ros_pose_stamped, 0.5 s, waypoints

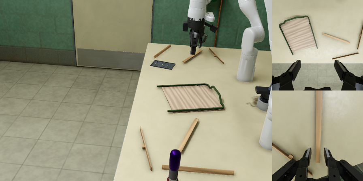R 344 -662 87, 0 1 -100, 89 -46 -1, 35. L 436 147 359, 0 0 -100, 0 100 0, 85. Camera 543 1535 884, 9 -87 -48, -99 -12 3
right_pose: {position: {x: 0.3437, y: -0.6617, z: 0.0872}, orientation: {x: -0.856, y: -0.518, z: 0.000, w: 0.004}}
right_gripper: {position: 0.0349}
left_pose: {position: {x: 0.4357, y: 0.1471, z: 0.3590}, orientation: {x: 0.000, y: 1.000, z: 0.000, w: 0.000}}
left_gripper: {position: 0.0854}

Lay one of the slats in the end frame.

right_pose: {position: {x: 0.3424, y: -0.6664, z: 0.0320}, orientation: {x: -0.859, y: -0.511, z: 0.004, w: 0.005}}
left_pose: {position: {x: 0.4357, y: 0.1470, z: 0.3589}, orientation: {x: 0.000, y: 1.000, z: 0.000, w: 0.000}}
